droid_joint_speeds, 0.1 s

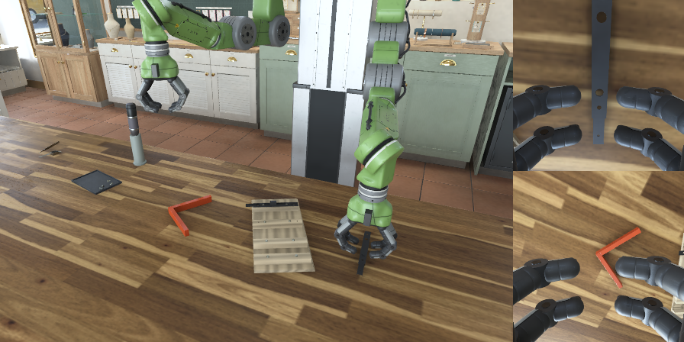R joints 14 -16 97 31 58 -145 -71, 492 -302 280, 0 0 -100, -42 91 0, 26, tips 18 -21 130, 18 21 131, -18 21 131, -18 -21 130. L joints 9 7 40 36 31 -101 -64, 546 271 33, 0 0 -100, -7 100 0, 26, tips 18 21 131, 18 -21 131, -18 -21 130, -18 21 131. Torso joints 781. Base. Camera 1255 344 589, -80 -39 -46, -43 90 -1

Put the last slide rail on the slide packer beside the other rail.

[0.00, 0.00, 0.00, 0.00, 0.00, 0.00, 0.00, 0.79, 0.000, 0.000, 0.000, 0.000, 0.000, 0.000, 0.000, 0.000, 0.000, 0.000, 0.000, 0.000, 0.00, 0.16, -0.26, -0.12, -0.13, 0.29, -0.13, 0.79, 0.000, 0.000, 0.000, 0.000, 0.000, 0.000, 0.000, 0.000, 0.000, 0.000, 0.000, 0.000, 0.000, 0.000, 0.000, 0.00]
